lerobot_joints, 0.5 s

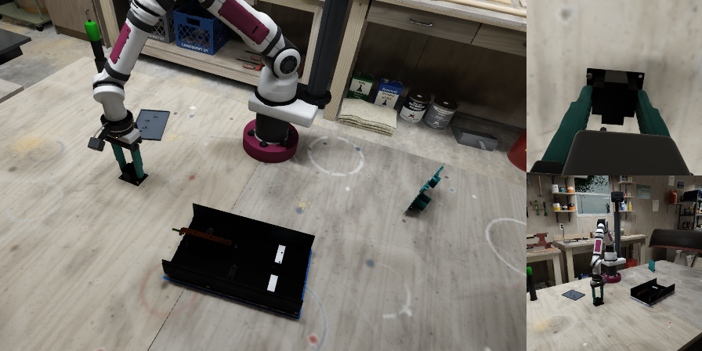R joints 44 44 103 -10 39 127, 294 -286 788, 0 0 -100, 3 100 0, 42. Camera 760 214 1432, -67 -20 -72, -36 93 8
{"j1.pos": 44.2, "j2.pos": 43.6, "j3.pos": 102.6, "j4.pos": -10.2, "j5.pos": 39.3, "j6.pos": 127.4, "grip.pos": 52}

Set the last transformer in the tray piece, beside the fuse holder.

{"j1.pos": 41.1, "j2.pos": 36.4, "j3.pos": 103.5, "j4.pos": -12.1, "j5.pos": 47.1, "j6.pos": 116.4, "grip.pos": 40}
